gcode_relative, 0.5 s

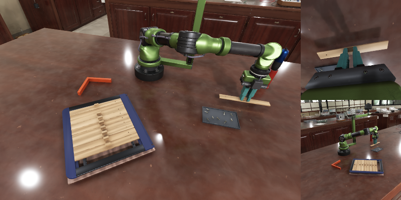R 119 494 43, 0 0 -100, -5 100 0, 17. Camera 785 231 508, -72 -20 -66, -29 96 2

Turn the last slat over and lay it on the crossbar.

G91 G1 X68.9 Y-50.0 Z54.0 A-0.1 B0.0 C-18.5 S0.2
